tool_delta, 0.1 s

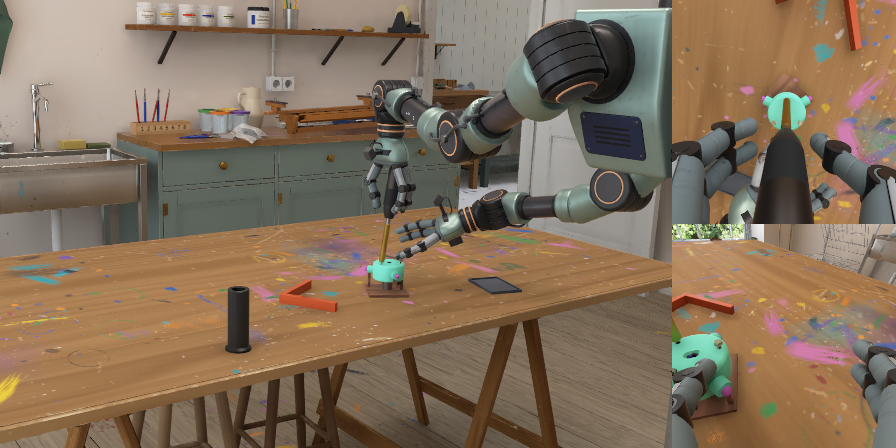R 170 465 1959, -90 41 14, 9 -13 99, 120, tips 0 -69 145, 12 68 147, -12 68 147. L 123 350 1850, 0 100 -1, -71 0 71, 46, tips 0 32 146, 12 -31 147, -12 -31 147. Base. Camera 553, 1 21 98, 100 -3 0

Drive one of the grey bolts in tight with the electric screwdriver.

R500500500500500500499t500500501i500500500m500500500 L496501499500500500501t500500500i500500500m500500500 B500500500
